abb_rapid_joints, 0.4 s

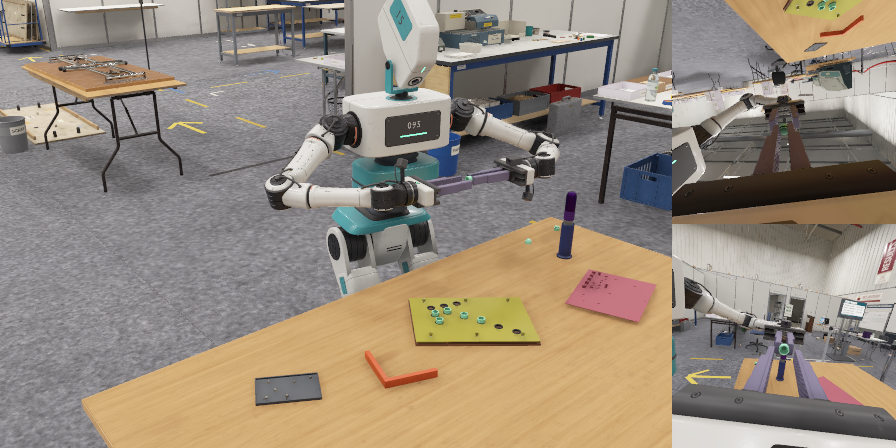R joints 56 54 -62 105 -24 44 -83, 440 -19 311, -1 100 0, 100 1 0, 35. L joints 55 53 -60 106 -25 45 -82, 439 21 315, 0 -100 0, 100 0 0, 14. Torso joints 333. Base. Camera 1887 -1104 925, -83 40 -38, 44 90 -2
T_ROB_R: MoveAbsJ [56.3,53.5,-62.1,105.4,-23.7,44.2,-83.3], vmax, fine, tool0;
T_ROB_R: g_MoveTo 35.5;
T_ROB_L: MoveAbsJ [54.5,53.3,-59.6,105.8,-25.2,44.6,-81.7], vmax, fine, tool0;
T_ROB_L: g_MoveTo 13.8;
Set_torso [332.5];
Set_base [0.0,0.0,0.0];

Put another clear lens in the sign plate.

T_ROB_R: MoveAbsJ [56.7,52.3,-62.7,105.6,-24.7,42.8,-82.5], vmax, fine, tool0;
T_ROB_R: g_MoveTo 0.5;
T_ROB_L: MoveAbsJ [54.5,53.4,-59.6,105.9,-25.3,44.4,-81.7], vmax, fine, tool0;
T_ROB_L: g_MoveTo 0.0;
